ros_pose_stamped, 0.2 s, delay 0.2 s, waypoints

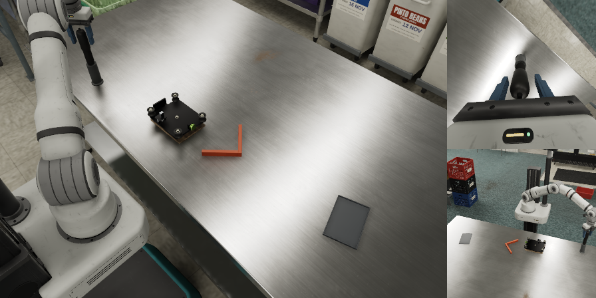R 430 595 192, -1 0 -100, -62 78 0, 56. Base. Camera -43 -594 923, 47 46 -75, 70 -72 -1
pose: {position: {x: 0.4303, y: 0.5946, z: 0.1915}, orientation: {x: 0.329, y: -0.944, z: -0.002, w: 0.003}}
gripper: {position: 0.0557}
base: {forward: 0.0000, left: 0.0000, turn_left: 0.000}

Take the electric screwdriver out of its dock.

pose: {position: {x: 0.4304, y: 0.5932, z: 0.1711}, orientation: {x: 0.328, y: -0.945, z: -0.004, w: 0.002}}
base: {forward: 0.0003, left: 0.0000, turn_left: 0.000}
